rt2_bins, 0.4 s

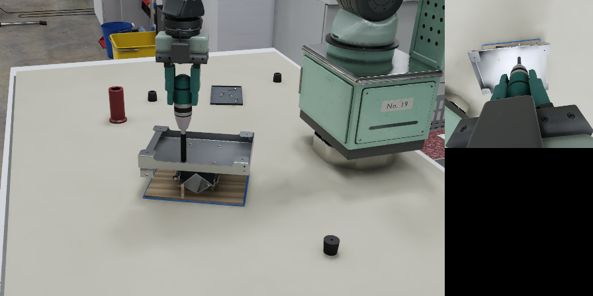R 441 65 211, 3 6 -100, 94 -34 0, 35. Camera 674 1009 591, -28 -85 -45, -95 31 2

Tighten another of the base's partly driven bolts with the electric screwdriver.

0 128 128 127 128 128 128 254
